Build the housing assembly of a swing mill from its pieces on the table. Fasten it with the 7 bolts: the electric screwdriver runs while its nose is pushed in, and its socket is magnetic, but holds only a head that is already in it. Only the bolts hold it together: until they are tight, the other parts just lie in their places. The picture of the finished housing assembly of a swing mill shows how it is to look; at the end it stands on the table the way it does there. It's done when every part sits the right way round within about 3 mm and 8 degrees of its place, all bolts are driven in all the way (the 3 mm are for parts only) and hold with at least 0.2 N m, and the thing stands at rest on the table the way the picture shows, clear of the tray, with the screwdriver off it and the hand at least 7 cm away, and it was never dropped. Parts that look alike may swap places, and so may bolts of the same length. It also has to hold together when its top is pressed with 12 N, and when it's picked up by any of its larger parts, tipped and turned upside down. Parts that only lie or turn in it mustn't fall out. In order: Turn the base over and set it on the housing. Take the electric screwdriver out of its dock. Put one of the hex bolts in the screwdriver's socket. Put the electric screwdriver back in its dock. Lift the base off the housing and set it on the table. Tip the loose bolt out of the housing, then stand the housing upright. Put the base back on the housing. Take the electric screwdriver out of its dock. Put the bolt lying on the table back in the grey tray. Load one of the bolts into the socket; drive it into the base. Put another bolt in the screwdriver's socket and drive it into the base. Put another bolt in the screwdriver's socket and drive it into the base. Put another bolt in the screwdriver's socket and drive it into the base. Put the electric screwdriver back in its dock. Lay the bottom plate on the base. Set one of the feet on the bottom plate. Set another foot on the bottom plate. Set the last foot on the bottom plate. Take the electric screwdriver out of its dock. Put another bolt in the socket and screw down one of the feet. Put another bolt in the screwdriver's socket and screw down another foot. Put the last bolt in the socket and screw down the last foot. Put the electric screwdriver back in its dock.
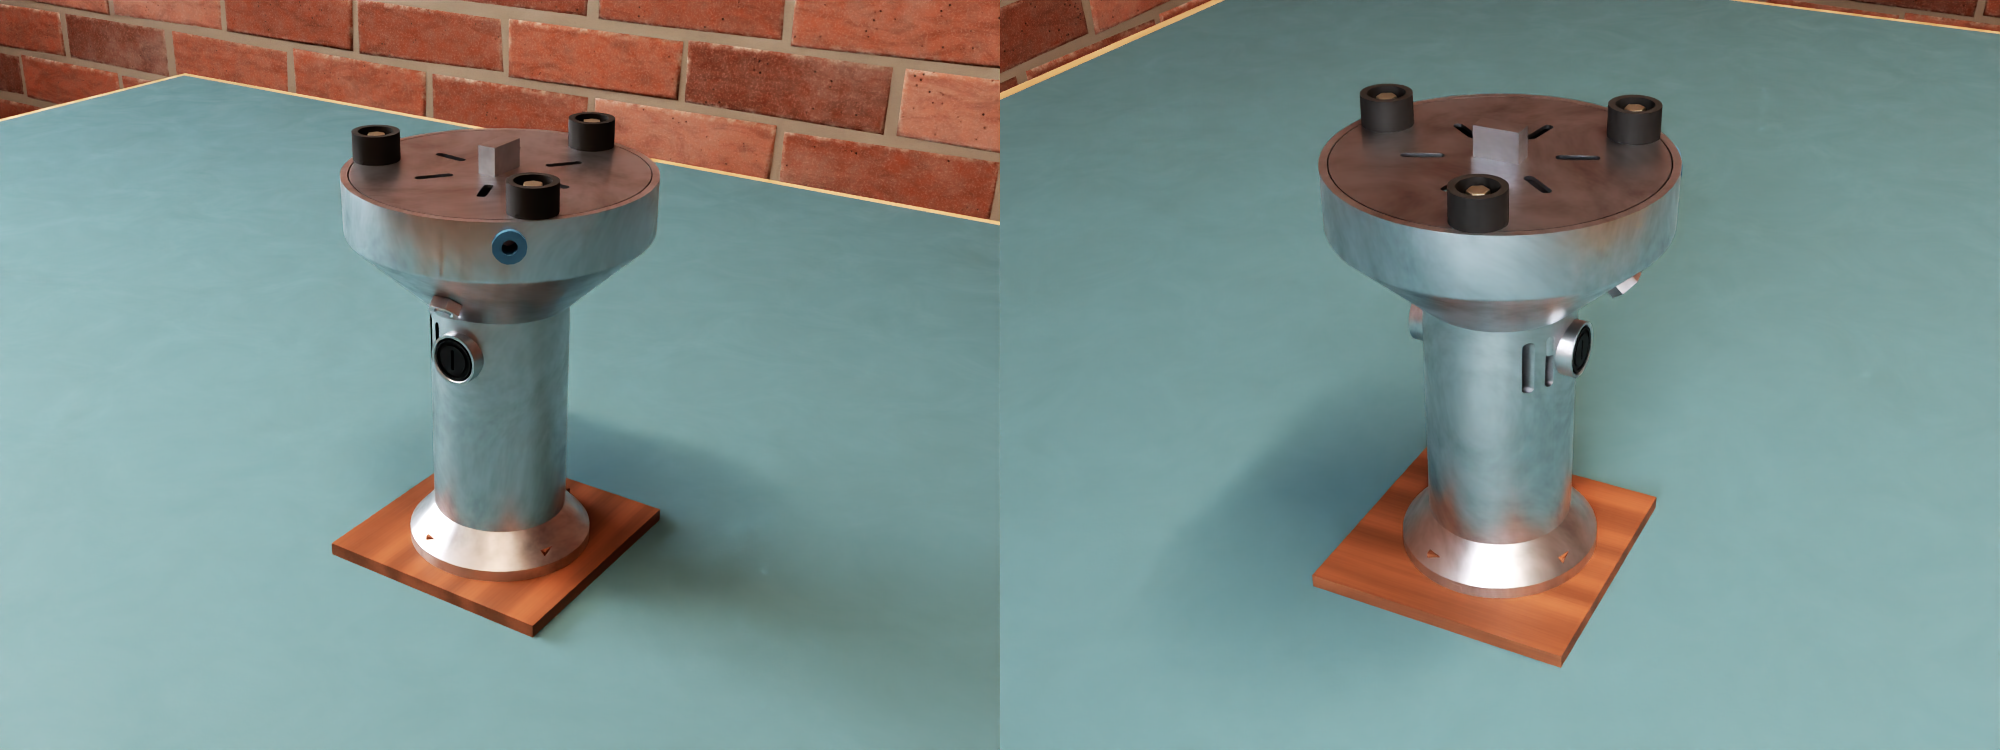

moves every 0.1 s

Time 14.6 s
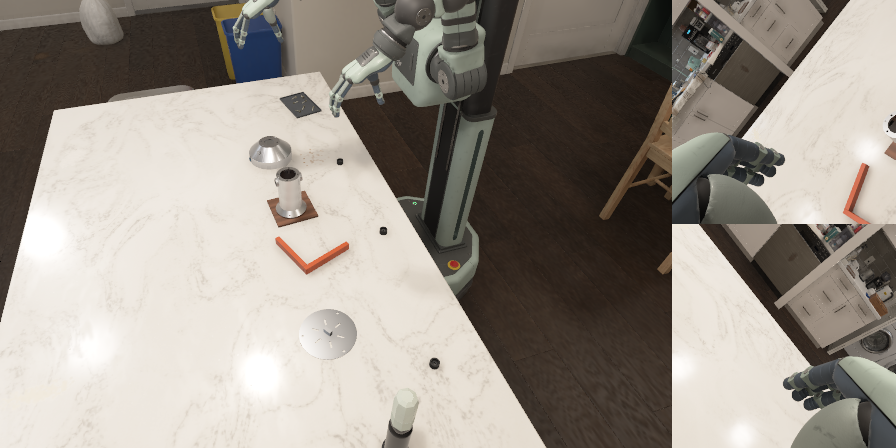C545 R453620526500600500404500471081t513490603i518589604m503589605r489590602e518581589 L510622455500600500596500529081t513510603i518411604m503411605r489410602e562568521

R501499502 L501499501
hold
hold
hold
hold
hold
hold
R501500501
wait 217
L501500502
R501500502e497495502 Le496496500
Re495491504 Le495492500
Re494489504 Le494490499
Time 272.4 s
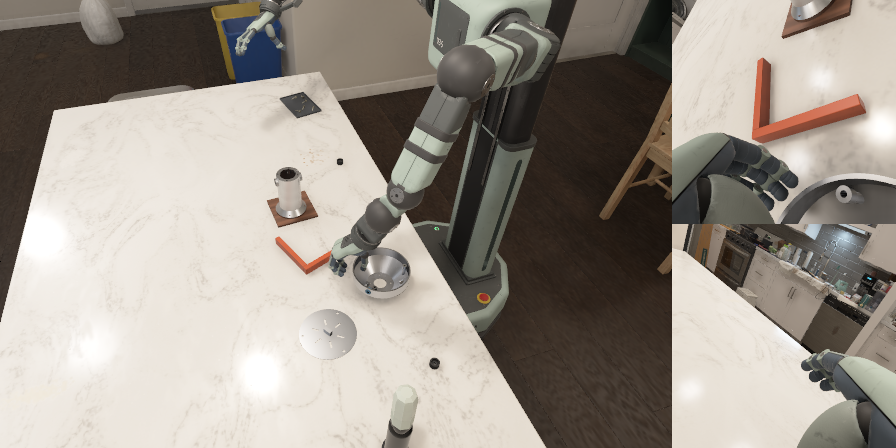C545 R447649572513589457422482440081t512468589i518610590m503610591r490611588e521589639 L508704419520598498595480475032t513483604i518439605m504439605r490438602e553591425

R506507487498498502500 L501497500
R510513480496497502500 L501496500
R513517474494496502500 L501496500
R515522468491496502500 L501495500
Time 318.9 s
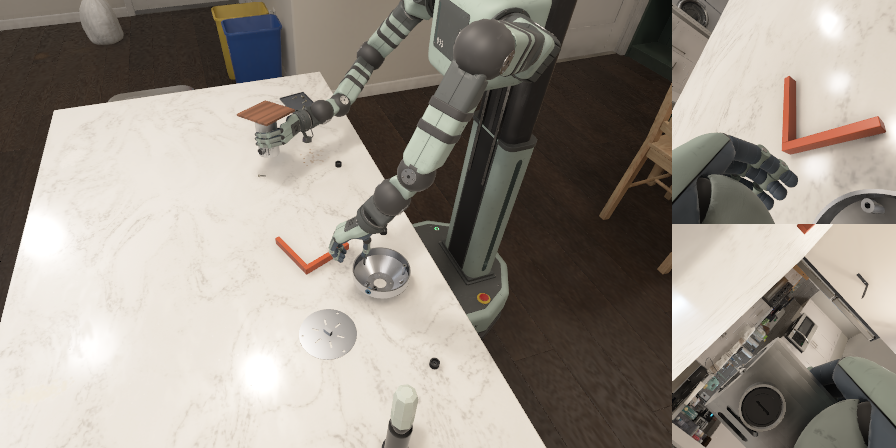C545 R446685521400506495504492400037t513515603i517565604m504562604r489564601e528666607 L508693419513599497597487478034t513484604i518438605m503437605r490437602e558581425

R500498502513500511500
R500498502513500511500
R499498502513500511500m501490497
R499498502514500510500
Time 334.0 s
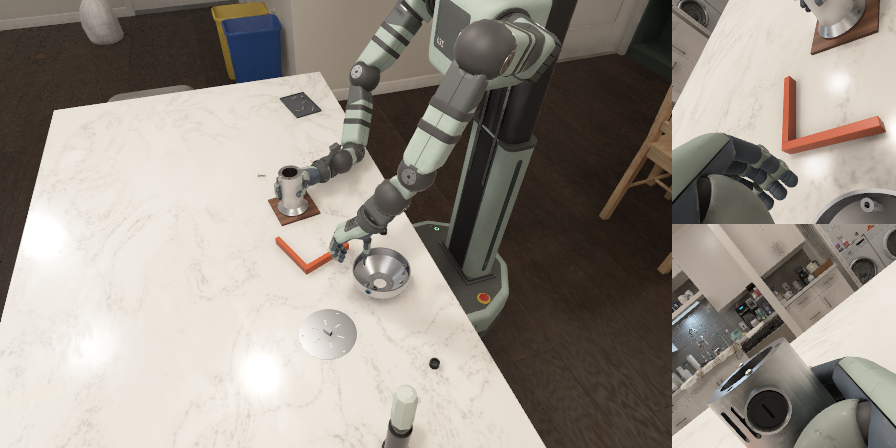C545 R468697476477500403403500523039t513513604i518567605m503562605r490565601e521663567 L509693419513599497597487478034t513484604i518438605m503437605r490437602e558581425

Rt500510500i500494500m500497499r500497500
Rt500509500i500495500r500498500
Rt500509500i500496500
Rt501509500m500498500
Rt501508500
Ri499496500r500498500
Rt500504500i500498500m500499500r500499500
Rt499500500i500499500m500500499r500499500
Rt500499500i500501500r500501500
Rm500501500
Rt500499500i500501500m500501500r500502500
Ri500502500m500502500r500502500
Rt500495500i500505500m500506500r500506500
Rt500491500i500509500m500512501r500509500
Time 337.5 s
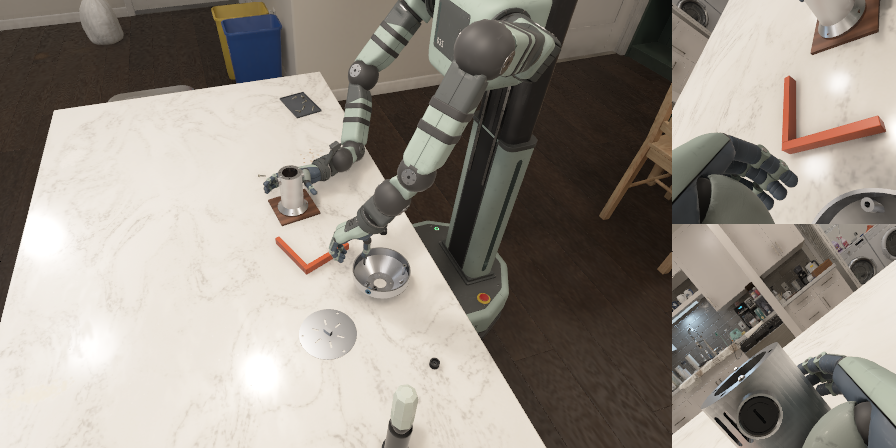C545 R468697478477500403403500523081t513473593i518605594m503606595r489606592e520663569 L509693419513599497597487478034t513484604i518438605m503437605r490437602e558581425

R504493520
R505489523499500501500
R506485523e491496527
R507483521
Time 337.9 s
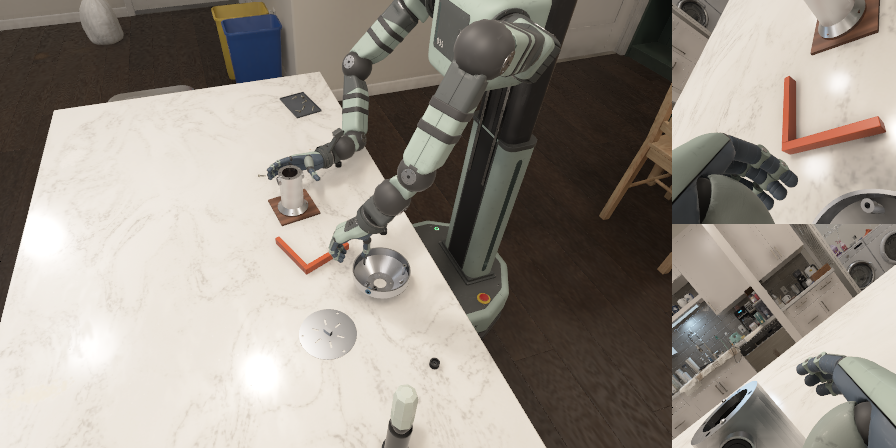C545 R470692488476500403403500524081t513473593i518605594m503606595r489606592e516661580 L508693419513599497597487478034t513484604i518438605m503437605r490437602e558581425

R506482520
R506482519
R506483520
R506483520
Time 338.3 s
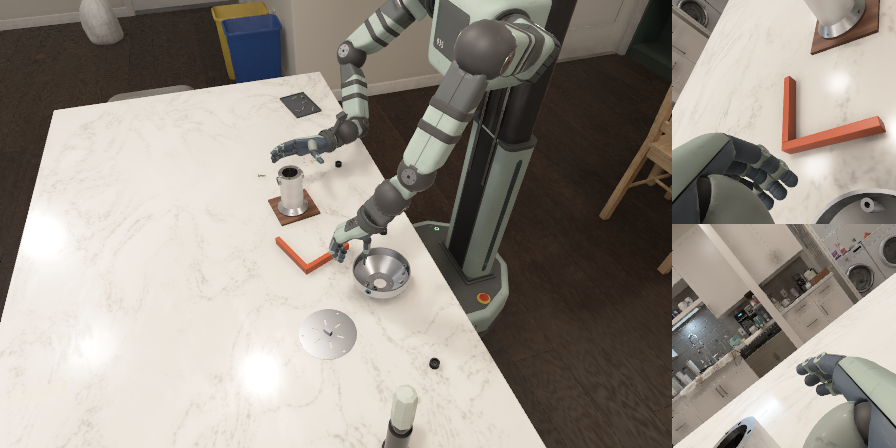C545 R473684496476500403403500524081t513473593i518605594m503606595r489606592e512657590 L509693419513599497597487478034t513484604i518438605m503437605r490437602e558581425

R505484520
R505487518
R504488515
R503491510
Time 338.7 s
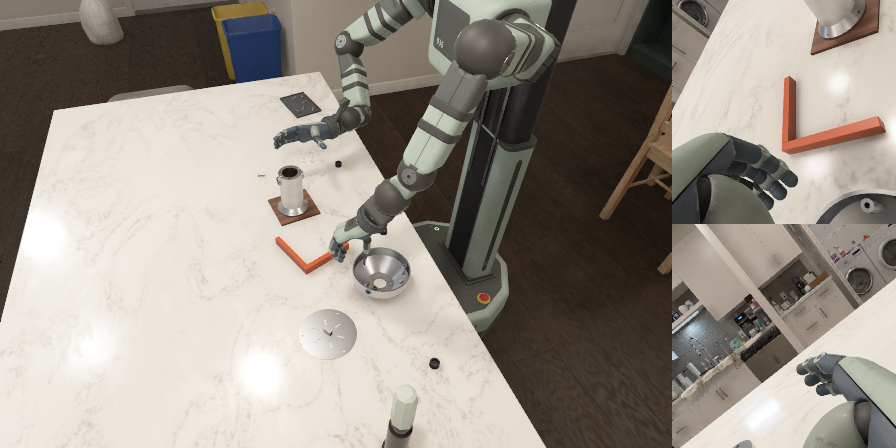C545 R474679503476499403403500524081t513473593i518605594m503606595r489606592e510654598 L508693419513599497597487478034t513484604i518438605m503437605r490437602e558581425

R502495505
hold
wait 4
Rt500503502i498497503m500490503r500496502
Rt501507506i496491507m500458500r500474507
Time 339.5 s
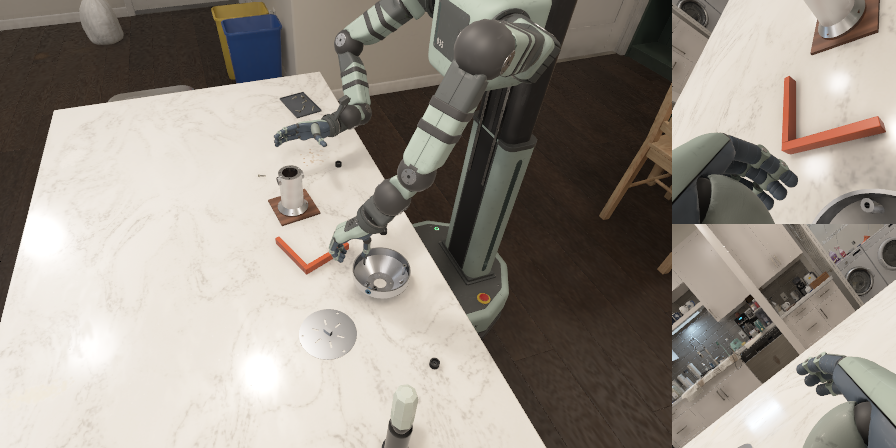C545 R475678504476499403403500524081t513473594i518605594m503604596r489605592e510653599 L508693419513599497597487478034t513484604i518438605m503437605r490437602e558581425

Rt501512508i495486509m501437481r501438491
Rt501513508i497486508m502445467r502434467
Rt499510505i498490504m502470471r501456458
Rr501485470
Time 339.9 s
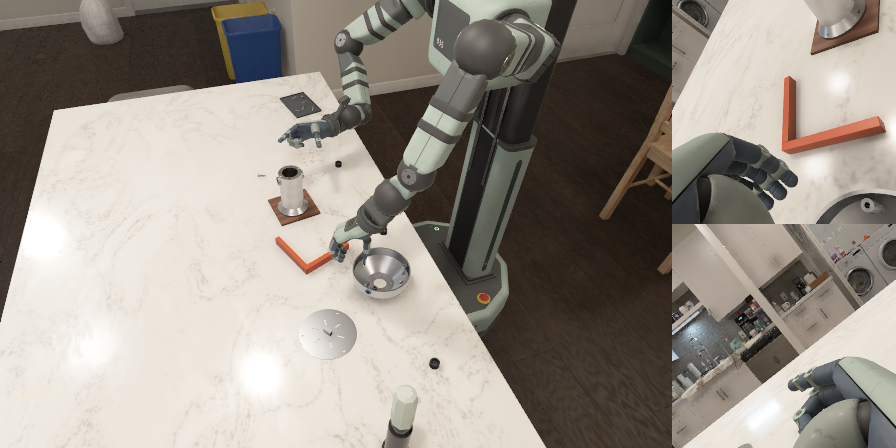C545 R475678504476499403403500524069t514485602i513591603m505542575r490540576e510653599 L508693419513599497597487478034t513484604i518438605m503437605r490437602e558581425

Rm500498494
Rm500499495r501500496
hold
hold
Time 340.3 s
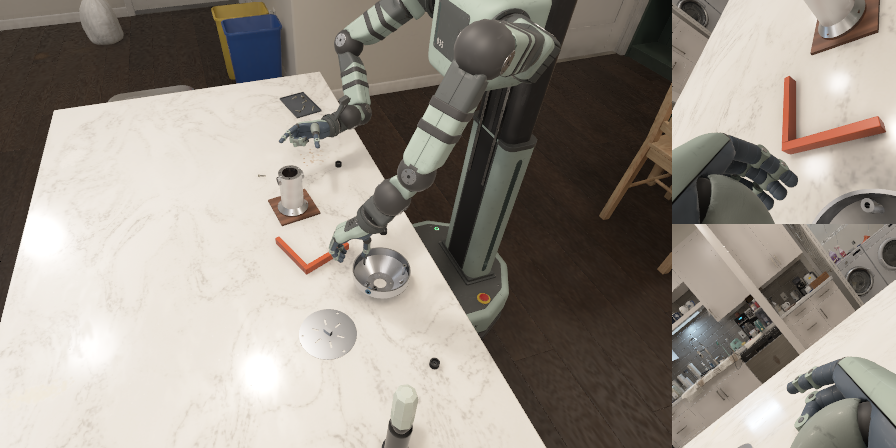C545 R475678504476499403403500524061t513489603i513589604m505537564r491534556e510653599 L508693419513599497597487478034t513484604i518438605m503437605r490437602e558581425

hold
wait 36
L501501501
L501507501
L500511501500501500500m500501500r500501500
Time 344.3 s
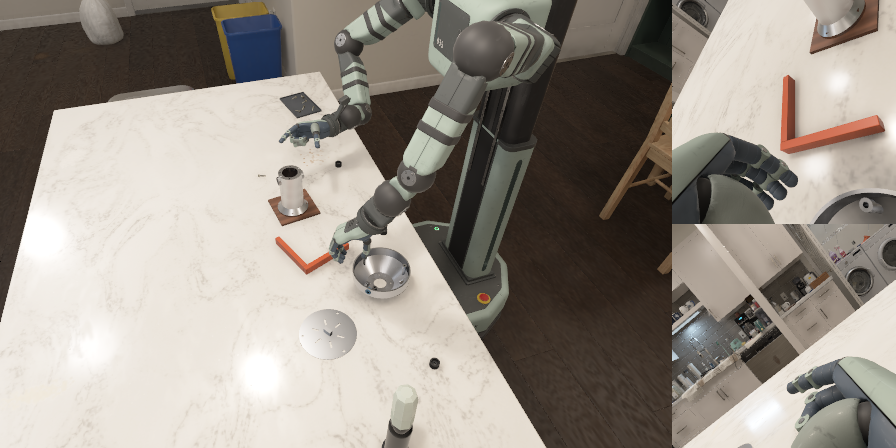C545 R475678504476499403403500524061t513489603i513589604m505537563r492534555e510653599 L508694419513599497597487478034t513484604i518438605m503437605r490437602e558582425

L501514501
L501514501t500499500r500502500
L501513501t500493499i500504499m500502499
L501512501t501485497i499508498m500504499r500502500
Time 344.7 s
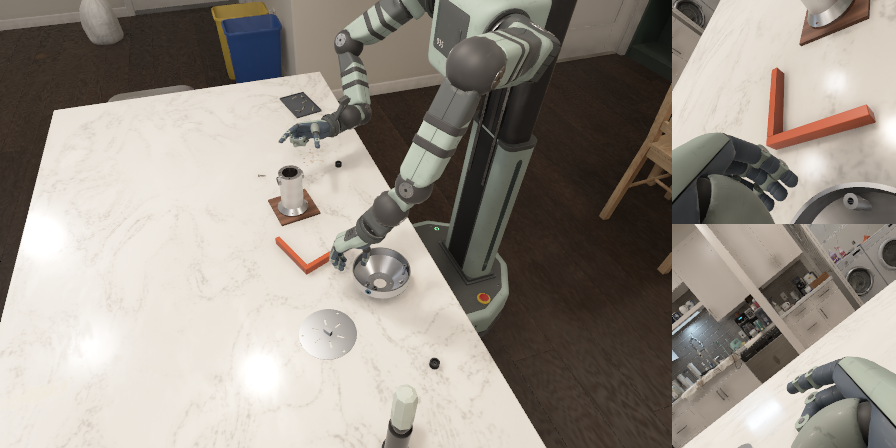C545 R475678504476499403403500524061t513489603i513589604m505537563r492534555e510653599 L508701420513599497596487477032t513482604i518438605m503438605r490438602e556588424

L501510501t502475493i499514497m500507498
L501507501t502476491i499514496m500508498
Lt499510503i500495502m500499501
L500499501t498520505i501490503m500496502
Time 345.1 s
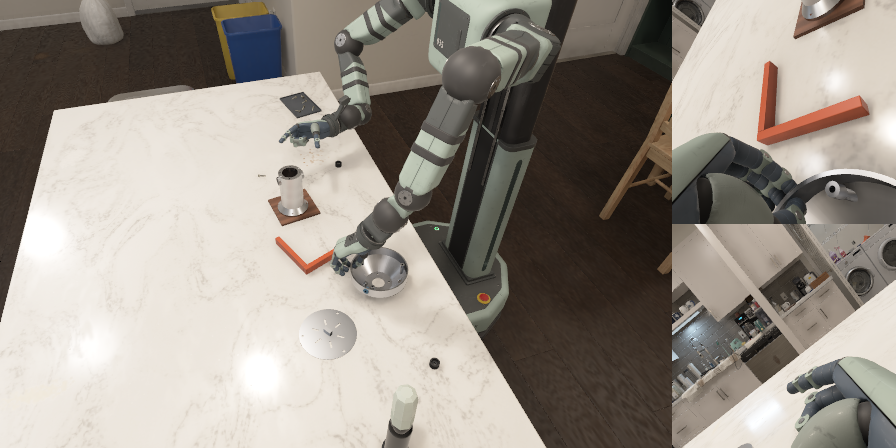C545 R475678504476499403403500524061t513489603i513589604m505537563r492534555e510653599 L509704419513599497597487477004t514464600i517449603m503445603r490440602e555591424

Lt499517505i501492503m500498502r500502500
Lt500505502i501498501m500504501r500505500
Lt500498500m500505500r500505500
Lm500505500r500505500
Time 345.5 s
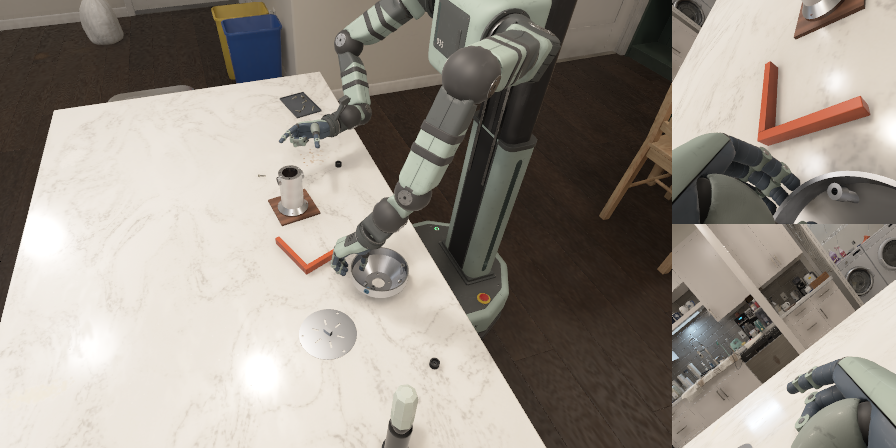C545 R475678504476499403403500524061t513489603i513589604m505537563r492534555e510653599 L509704419513599497597487477023t513479605i518441606m503445606r490444602e555591424

Lm500506500r500505500
Lr500505500
Lm500506500r500505500
Lm500506500r500506500
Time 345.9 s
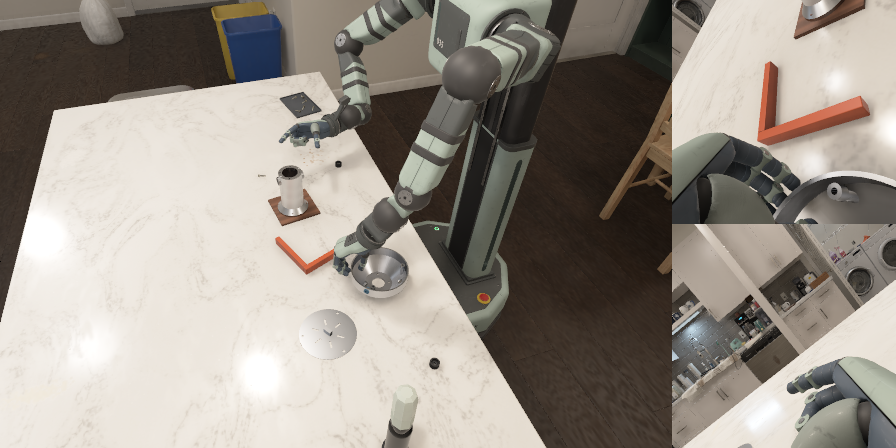C545 R475678504476499403403500524061t513489603i513589604m505537563r492534555e510653599 L509704419513599497597487477019t513478604i518442606m503450606r490449602e555591424

Lt500496499i500504499m500502499r500504500
Lt502482495i499512497m501505497
Lt503471488i499518494m501508495
Lt504470485i499518493m501510495
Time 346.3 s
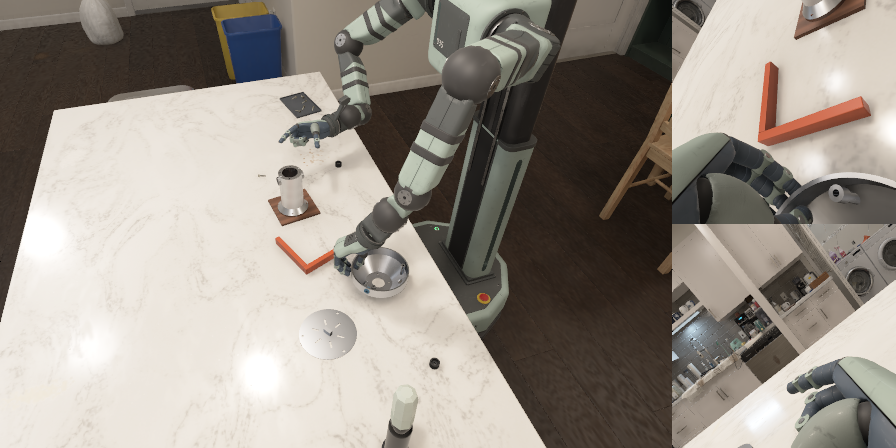C545 R475678504476499403403500524061t513489603i513589604m505537563r492534555e510653599 L509704419513599497597487477000t514465601i517452603m504453605r490453602e555591424

Lt503479488i500511495m500510495
Lt503478488i499512495m500513494r500502500
Li499513495r500503500
Lt503477488i499514495m502513494r500504500
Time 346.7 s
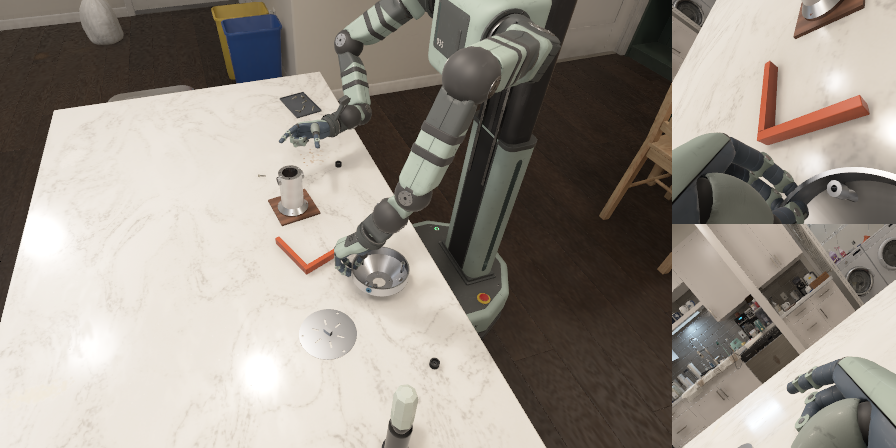C545 R475678504476499403403500524061t513489603i513589604m505537563r492534555e510653599 L509704419513599497597487477000t513464601i516453603m501455604r490455602e555591424

Lt504476486i500515494m504513494r500503500
Lt503475486r500503500
Li501516493m504513494
hold
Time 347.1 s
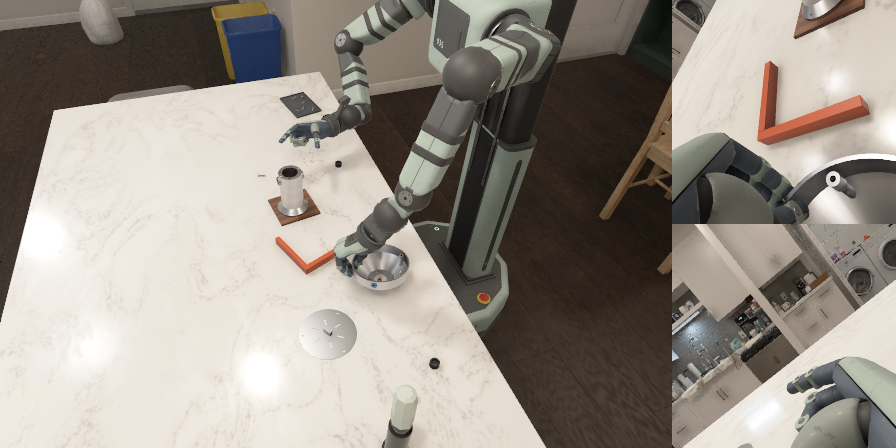C545 R475678504476499403403500524061t513489603i513589604m505537563r492534555e510653599 L509704419513599497597487477000t514464602i515453604m501457605r489458602e555591424

hold
Lt501474485
L501498501t502473484m503511494r500502500
hold
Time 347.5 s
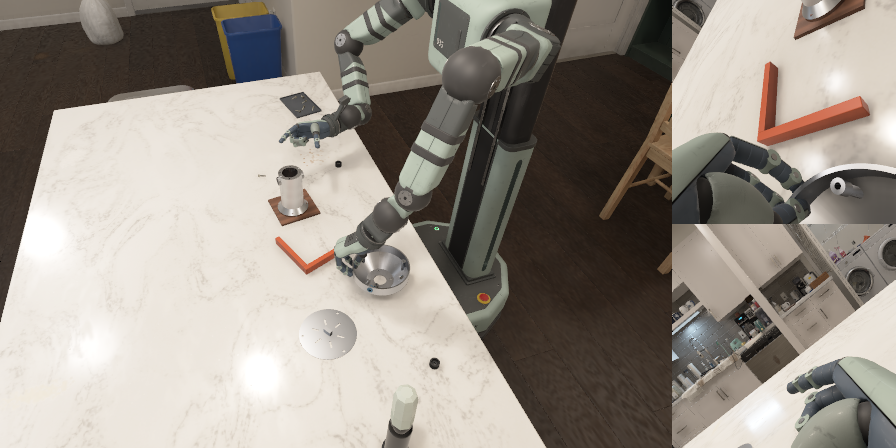C545 R475678504476499403403500524061t513489603i513589604m505537563r492534555e510653599 L509704420513599497597487477000t515463602i522456603m501458605r489459602e555591424

Lm503512494
Lm502513493r501506497
Lm502514492
Lr501505497
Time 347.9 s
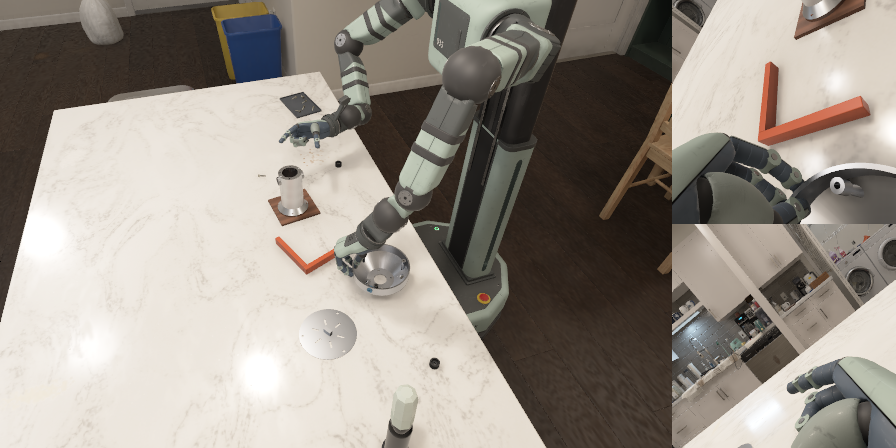C545 R475678504476499403403500524061t513489603i513589604m505537563r492534555e510653599 L509704419512599497597487477000t516463602i523456604m503458606r489462602e555591424

Lt502473484i494514493r501502499
Lm502512493r501500500
Li495515492
Lt502475485i499518491r501502499
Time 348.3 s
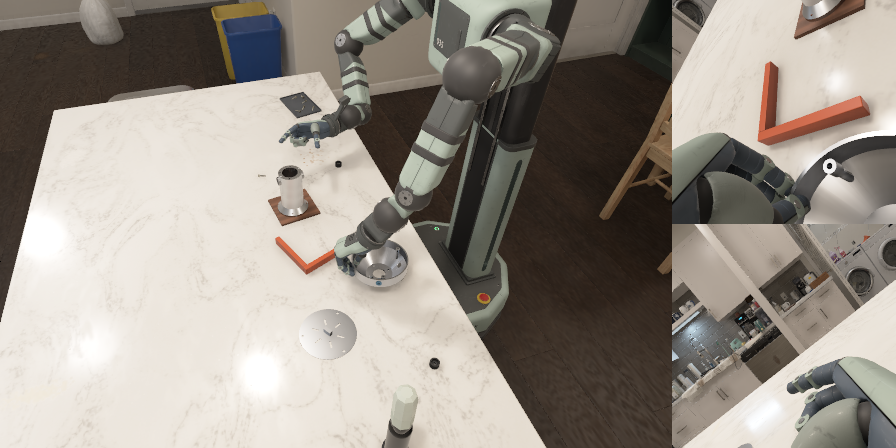C545 R475678504476499403403500524061t513489603i513589604m505537563r492534555e510653599 L509704419512599497597487477000t517461602i516454604m503460605r490463601e555591424

Lt500476485
Li500519490m501507496
Lt498476485m501506496
hold
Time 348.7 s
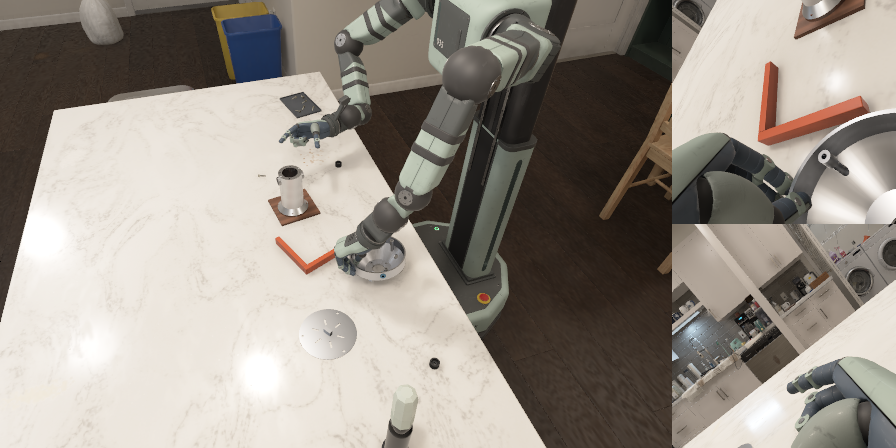C545 R475678504476499403403500524061t513489603i513589604m505537563r492534555e510653599 L509704419513599497597487477000t519461602i517454604m503463604r491465600e555591424

Li500520490m501504498
Lt497476485m501503498
hold
Lt497475485i500522489m502505498
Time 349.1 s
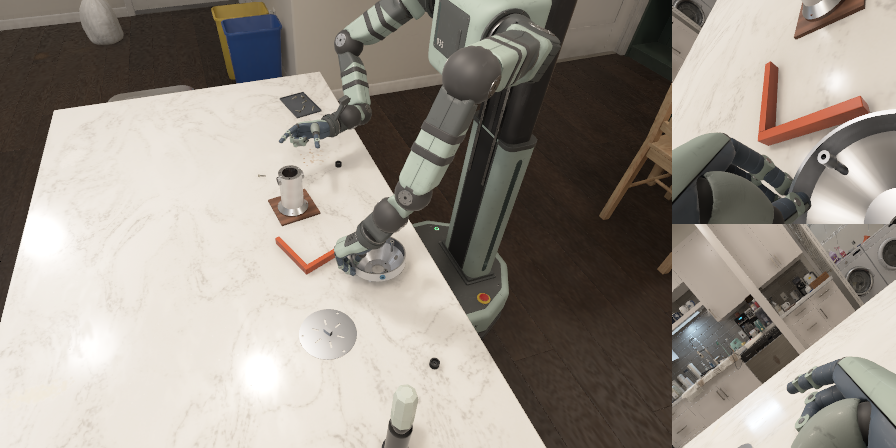C545 R475678504476499403403500524061t513489603i513589604m505537563r492534555e510653599 L509704419513599497597487477000t518461601i516453605m503462604r491465600e555591424

hold
Lt496476485m501507496
Lt495475485m499510494
Lt494474484i499521489
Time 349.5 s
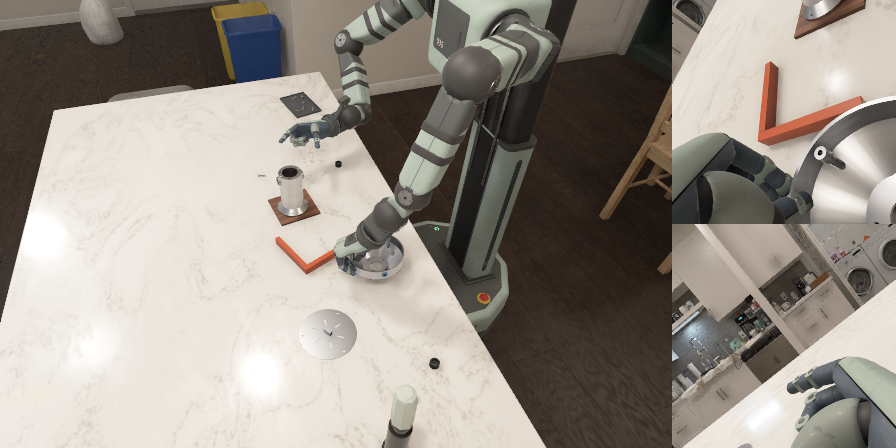C545 R475678504476499403403500524061t513489603i513589604m505537563r492534555e510653599 L509704419512599497597487477000t519461602i517454605m505463604r491465600e555591424

Lm500506496
Lt494474484i499521488m500503498
Lt493474484m500501499
Li498521489m501500500
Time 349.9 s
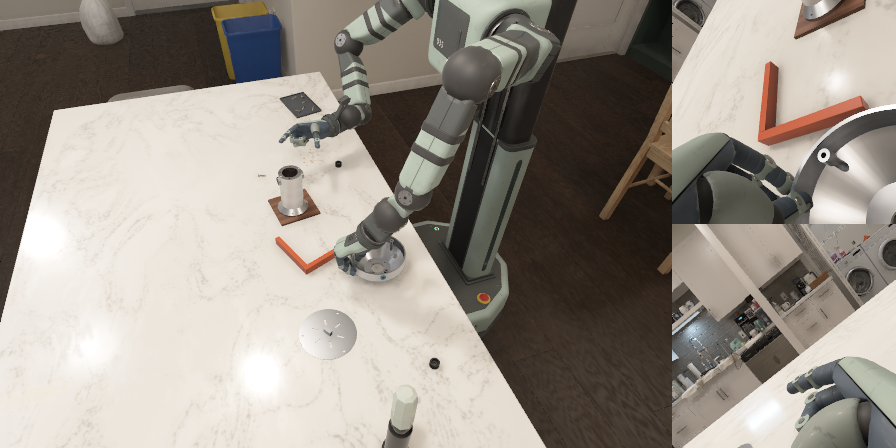C545 R475678504476499403403500524061t513489603i513589604m505537563r492534555e510653599 L509704419512599497597487477000t519461602i518454605m503464603r491465600e555591424

Lm501501500
Lt493474483i498520489m501504498
L501498501500500498500i498520490m501507496
L500498501499500495500t493474484
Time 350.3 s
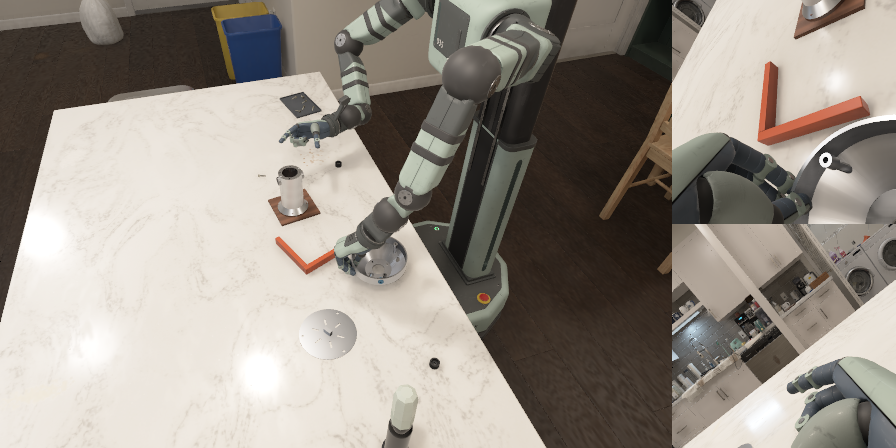C545 R475678504476499403403500524061t513489603i513589604m505537563r492534555e510653599 L509704419513599497596486477000t518461602i518453605m503461605r491465600e555590424

L499497501498500494500i498520489m501506496
L499495501498500494500t494475484i499521488m502503498
L500493501499500494500i499522488
L500491502499500495500i498521489m501505497
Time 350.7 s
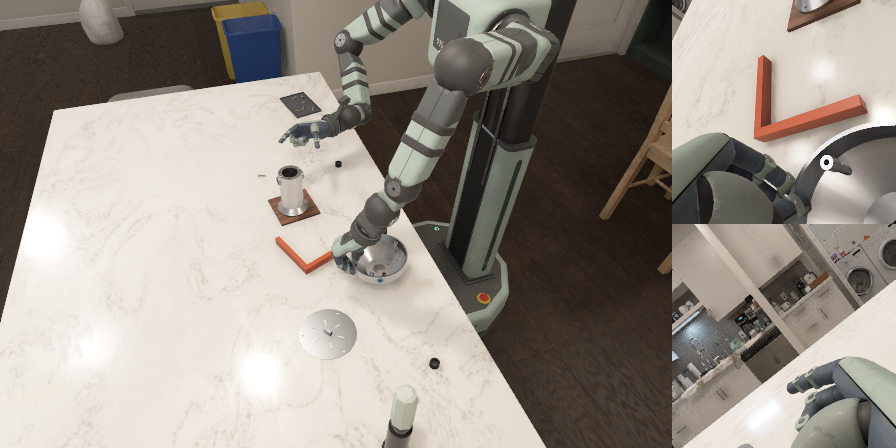C545 R474678504476499403403500524061t513489603i513589604m505537563r492534555e510653599 L508703419521598495595478478000t517462603i518453605m503460605r491465600e551588428

R502495501501499500500 L501489501t493474483i498520489m501509495
R502488501504498501500 L501485500
R503478500507498502500 L498481503500500499500i498519490m502507496
R505468500510497503500e490477514 L492478511i498517491m502506497
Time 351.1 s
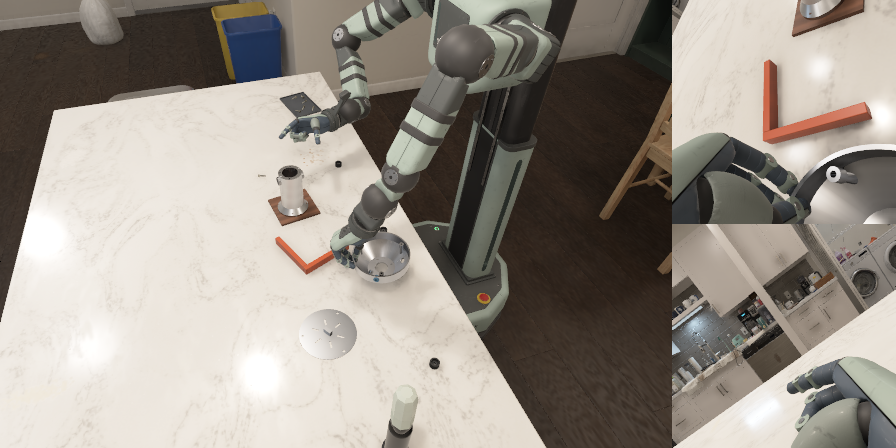C545 R475673503478505402402497521061t513489603i513589604m505537563r492534555e507649601 L508697420524597494594475478000t515463603i519454605m502459606r491465600e552583429

R507460502512496503500 L485477520m502508496
R510458503514495503500 L480480527t495473483i498518491m501512493
R511457502517494504500 L477482529i499520490m501512494
R510458500518493505500 L477484529500499499500i499519490m502511494
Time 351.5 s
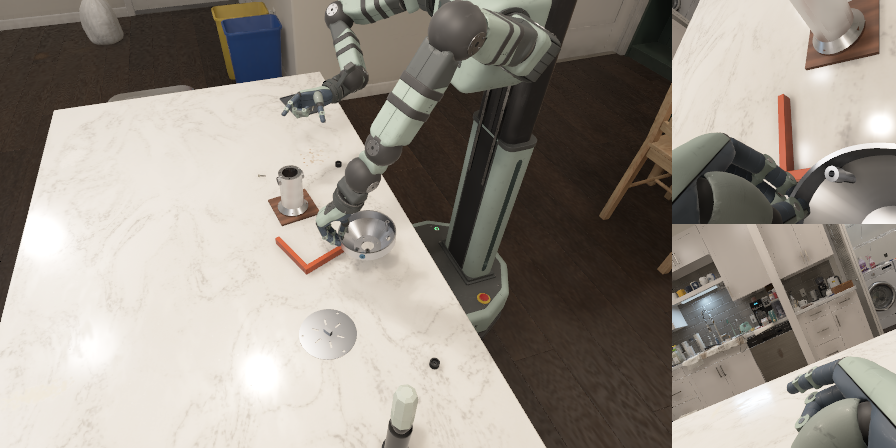C545 R479656504485525405402488513061t513489603i513589604m505537563r492534555e502633609 L499689430525597494594475478000t514463603i518454605m503458607r491464600e548577436

R510462498518493505500 L479485526i498518491
R509468498516494504500 L483487522i498517491
R509474498514494503500e494442503 L485489519m503507496
R510478498514494503500e495435494 L485488519500499500500e494498511
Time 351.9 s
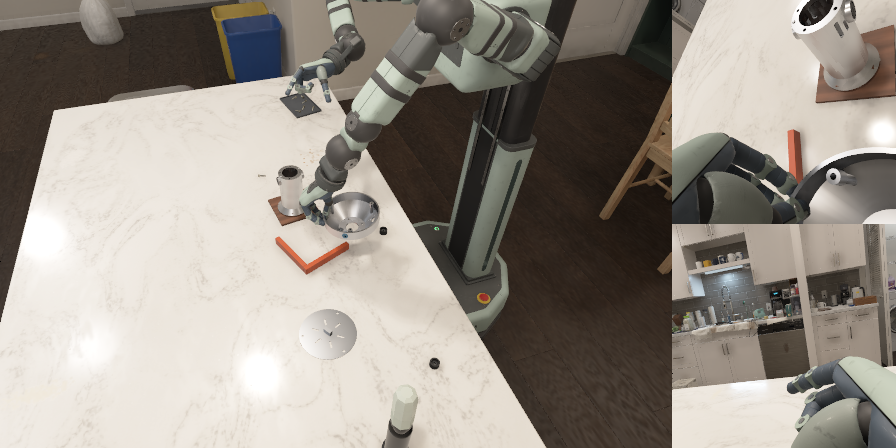C545 R482643503490545411402481501061t513489603i513589604m505537563r492534555e499611613 L492684439525597495594474479000t514463603i518455605m501459606r491464600e544573443

R509481498516494504500e498432485 L483487522r499500500
R508483501518495504500e503431477 L482487523t497473483m501512493
R509481500519495505500 L479484525m501513492
R511484499520494505500 L478485527i498516492m501515492r501502499
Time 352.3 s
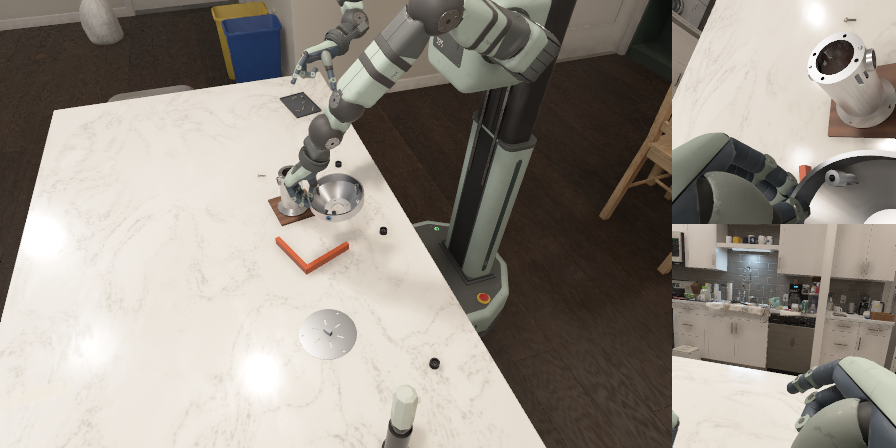C545 R486635503494567426404475485061t513489603i513589604m505537563r492534555e500582605 L482678450525597495594474479000t514463603i518455604m505457607r490464601e541572450

R512486499521494505500 L477483529500499500500m500515491
R512489499521494505500 L477482530m501512493
R513492498521494505500 L476481529i498515493m502510495r500501500
R513495498520494505500 L477482527i497514493m501511494r499500500
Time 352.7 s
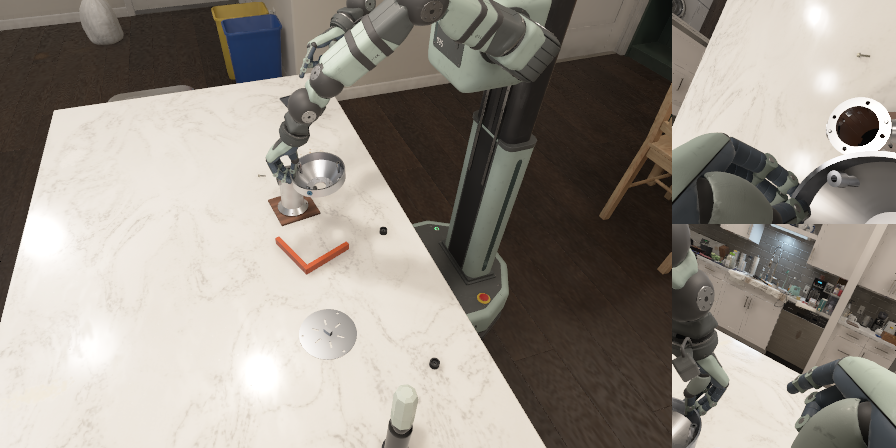C545 R491631503494586449409475468061t513489603i513589604m505537563r492534555e506564593 L471671463525597495595475480000t514464603i518455604m503458607r491464601e537572459

R513498497520493505500 L478483528500499500500i498516492m501512493
R513501496520493505500 L479483529i499518490m502510494r500502499
R513504497520493505500 L479484527i496510496m501512493r501504498
R513506497520494505500 L478484526i497512494
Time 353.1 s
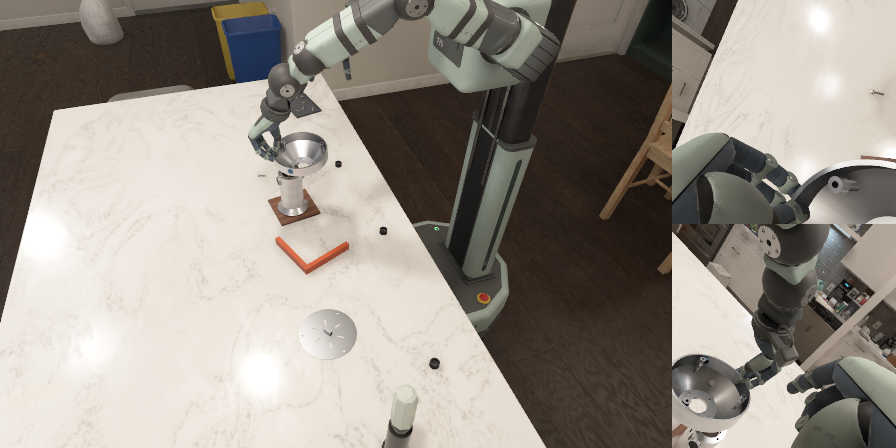C545 R496632503491597477415480452061t513489603i513589604m505537563r492534555e513555581 L461664475525597495595475481000t513464603i519455604m502458606r489464601e534573468

R513509497519494505500 L480488525500499500500t499471483i498515493m502509496r501502499
R512512496517494504500 L484493523i498517492m502512494
R510512497514495503500 L491505514t499472483i499519490m502512493r501500500
R508511499511496503500 L497515503m502509495
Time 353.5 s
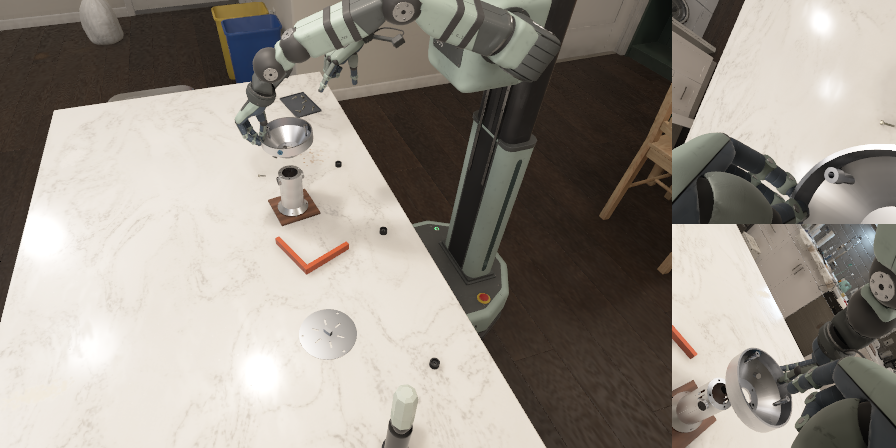C545 R501637502485599501420489441061t513489603i513589604m505537563r492534555e518552568 L453662484525597496595475482000t513463603i518454605m501459606r490465600e530579475

R506508499509497503500 L500516499i498518491m503507496
R505505499506498502500 L502511499i498516492
L502504500m502509495
R502500501 Lt500472483m501514492r500501500
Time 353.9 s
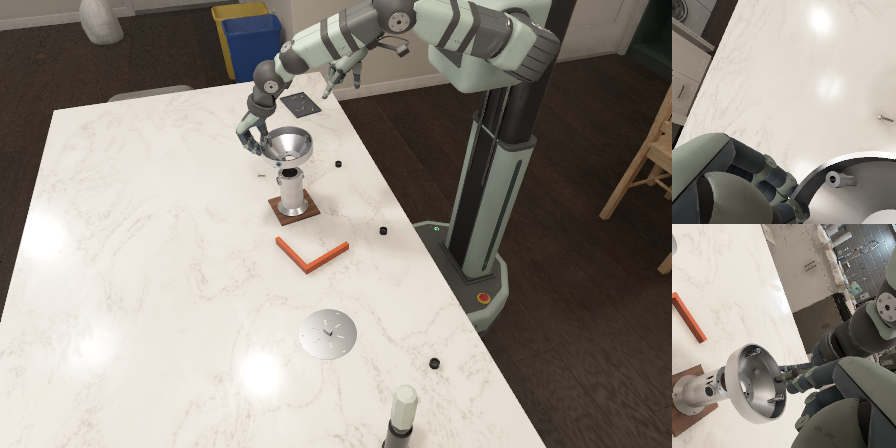C545 R502639502482598510423493437061t513489603i513589604m505537563r492534555e520552562 L453668484525597496595475482000t513464603i517454605m503457607r490464601e529582474

R501499501500500500500 Li499517491m502513493
Li499518491m503508496
Lm502510495
L502499500
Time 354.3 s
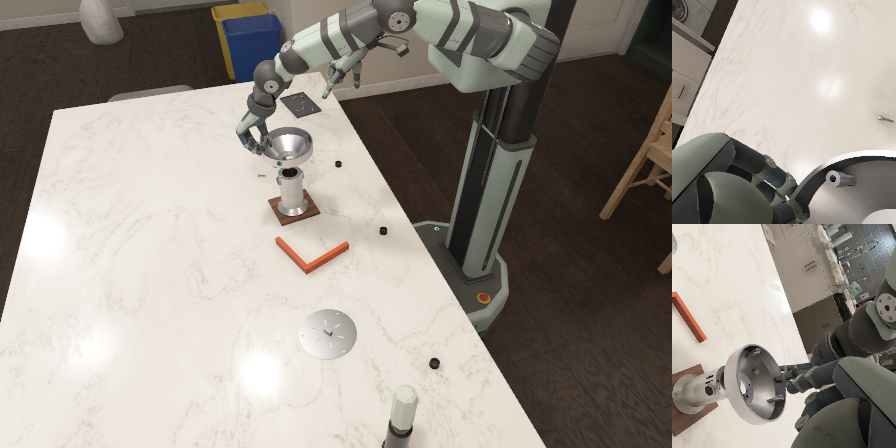C545 R502639502482598510423493437061t513489603i513589604m505537563r492534555e520552562 L453668484525597496595475482000t513464603i518455605m503457607r490464601e529582474

Li499517491m502513492
Li498516492m501514492
Li499517492
Lm502511494
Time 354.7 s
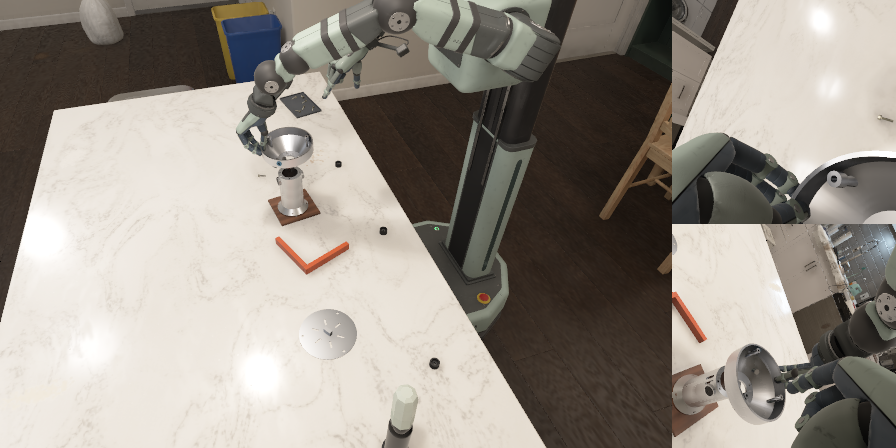C545 R502639502482598510423493437061t513489603i513589604m505537563r492534555e520552562 L453668484525597496595475482000t514464603i519455605m503458606r490464601e529582474

Lt500471482i497514493m502513492
Li499518491r500503498
Li498517491m502510494
Li496508497m502509495r501503498
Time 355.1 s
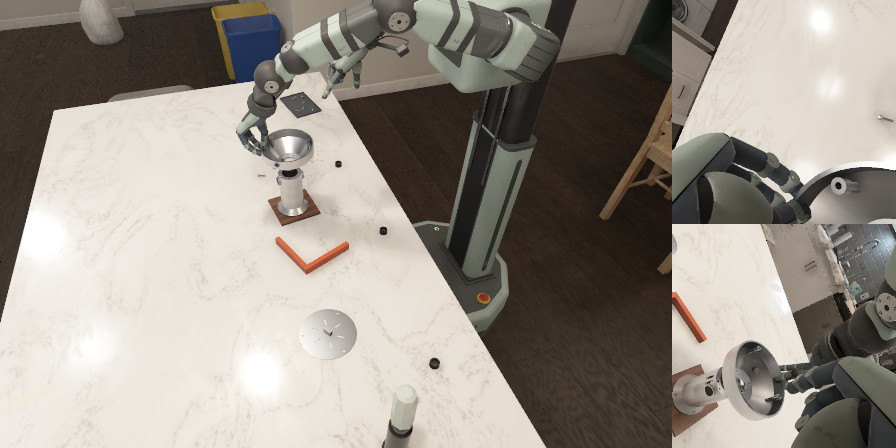C545 R502639502482598510423493437061t513489603i513589604m505537563r492534555e520552562 L453668484525597496595475482000t513465603i519455605m502459606r490465601e529582474

Li497513494r501501499
Li498516492r501500500
Li498518491m503508496
Lt500473483i500522488r500501500
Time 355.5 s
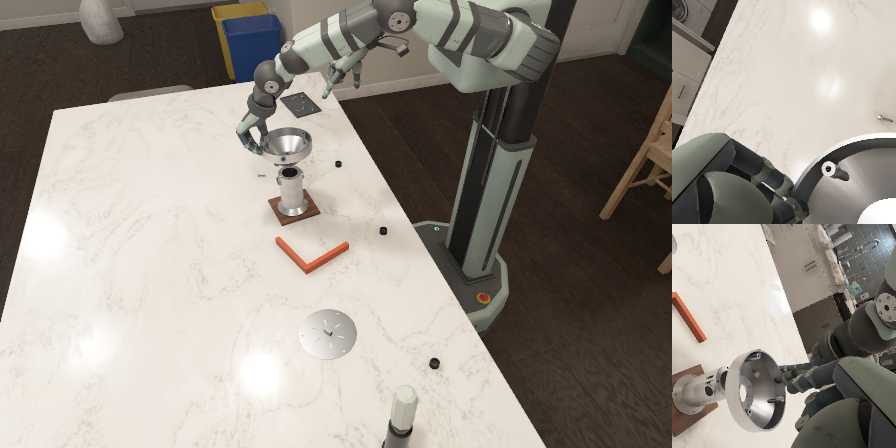C545 R502639502482598510423493437061t513489603i513589604m505537563r492534555e520552562 L453668484525597496595475482000t514463603i515452605m502459606r491465600e529582474

Lm502508496
Li499520489m502513492
Lt500472483i498517492
Lm502510495
